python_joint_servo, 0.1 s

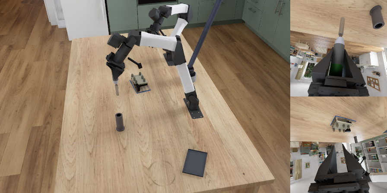R joints 35 -44 124 53 83 -7, 226 -164 199, 52 52 -68, -71 71 -1, 22. L joints 9 18 60 66 94 6, 494 241 245, 60 -2 -80, 3 100 -1, 32. Camera 510 1535 1064, -11 -79 -60, -99 16 -4
right.servo_j([0.617, -0.774, 2.163, 0.931, 1.450, -0.119])
right.gripper.move(0.022)
left.servo_j([0.151, 0.312, 1.043, 1.147, 1.640, 0.105])
left.gripper.move(0.032)

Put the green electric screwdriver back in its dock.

left.servo_j([0.052, 0.342, 0.976, 1.184, 1.620, 0.073])
left.gripper.move(0.027)
